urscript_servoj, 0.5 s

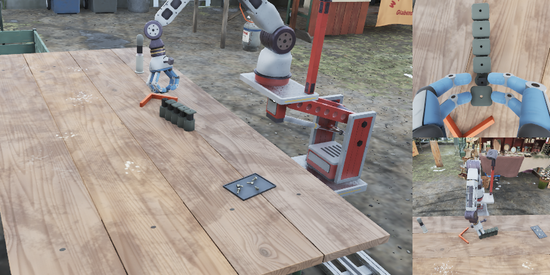R joints 5 40 99 23 52 -36, 839 31 866, -12 31 -94, 96 27 -4, 25, tips 18 -23 129, 18 18 128, -18 24 130, -18 -25 130. Torso joints 380. Base. Camera 1541 1689 1544, -43 -79 -44, -89 45 7
servoj([0.0819, 0.6922, 1.7346, 0.3929, 0.9081, -0.6225])
rq_move(205)
set_thumb([0.018, -0.023, 0.129])
set_index([0.018, 0.018, 0.128])
set_middle([-0.018, 0.024, 0.130])
set_ring([-0.018, -0.025, 0.130])
set_torso([0.380])
set_base([0.000, 0.000, 0.0000])

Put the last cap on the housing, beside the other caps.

servoj([0.0711, 0.7999, 1.6080, 0.3986, 1.0831, -0.5745])
set_middle([-0.018, 0.021, 0.128])
set_ring([-0.018, -0.021, 0.128])
set_base([0.000, 0.000, -0.0001])
